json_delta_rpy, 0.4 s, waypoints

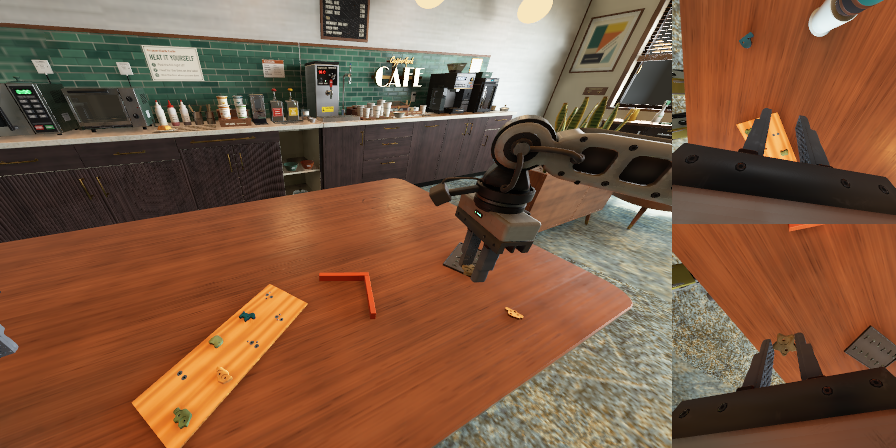R 370 -329 180, 1 0 -100, 99 -17 1, 28. L 370 325 179, 0 0 -100, 97 22 0, 32. Base. Head -14 30. Camera 127 -22 451, 83 -21 -51, -25 -97 0

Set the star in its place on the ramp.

{"right": {"position": {"x": 0.0, "y": 0.0, "z": -0.1}, "grip": 0.00}, "left": {"position": {"x": -0.4, "y": 6.3, "z": 2.0}, "rotation": {"roll": 0.4, "pitch": -0.3, "yaw": -2.8}}}
